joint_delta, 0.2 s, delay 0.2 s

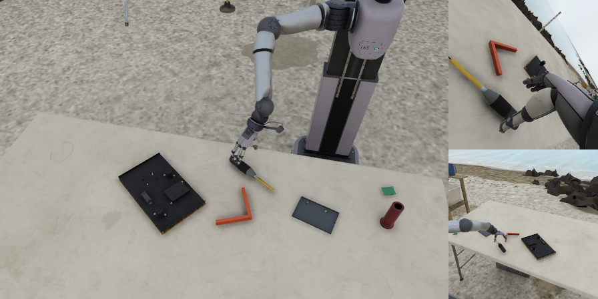R joints 99 61 46 79 57 37 -100, 556 -409 103, 0 1 -100, 82 -57 -1, 81, tips 12 -11 103, 18 89 104, 4 90 105, -11 90 102. Torso joints 826. Base. Camera 1410 -299 1125, -64 -15 -76, -21 98 -1

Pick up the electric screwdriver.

R455473497467476469543500t500500500i500500500m500500500r500500500 B500500500
